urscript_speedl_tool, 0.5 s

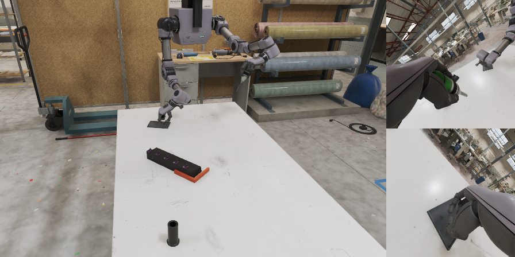R -185 806 1680, -7 99 8, -93 -4 -36, 0, tips 16 36 109, 22 57 109, 5 44 74, -11 40 66, -27 38 60. L 334 452 1655, -36 92 -14, 85 38 36, 28, tips 14 -25 124, 22 -68 125, 5 -68 125, -12 -43 56, -28 -40 51. Base. Camera 831, 1 45 89, 100 -2 0

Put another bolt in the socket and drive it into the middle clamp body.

speedl(in_tool([0.020, -0.003, 0.035, 0.00, 0.00, 0.00]), a=5) # right
rq_move(253) # right
set_thumb([0.000, 0.000, 0.000]) # right
set_index([0.000, 0.000, 0.000]) # right
set_middle([0.000, 0.000, 0.000]) # right
set_ring([0.000, 0.000, 0.000]) # right
set_little([0.000, 0.000, 0.000]) # right
speedl(in_tool([0.000, 0.000, 0.000, 0.00, 0.00, 0.00]), a=5) # left
rq_move(218) # left
set_thumb([0.000, 0.000, 0.000]) # left
set_index([0.000, 0.000, 0.000]) # left
set_middle([0.000, 0.000, 0.000]) # left
set_ring([0.000, 0.000, 0.000]) # left
set_little([0.000, 0.000, 0.000]) # left
set_base([0.000, 0.000, 0.000])
